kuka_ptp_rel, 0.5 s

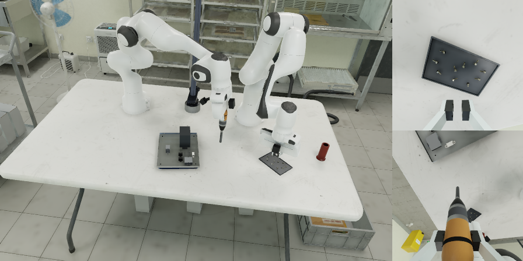R joints 18 29 42 96 -19 54 -13, 460 202 286, 3 16 -99, -98 21 0, 35. L joints -55 12 33 153 -21 18 -26, 452 483 79, -1 0 -100, 41 91 -1, 12. Camera 1648 196 1075, -80 -8 -60, -13 99 4

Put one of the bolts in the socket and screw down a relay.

R: GRIP(0.1)
L: PTP_REL {A1 11.56, A2 1.93, A3 -11.35, A4 -0.30, A5 2.67, A6 -3.11, A7 38.35}
L: GRIP(13.6)
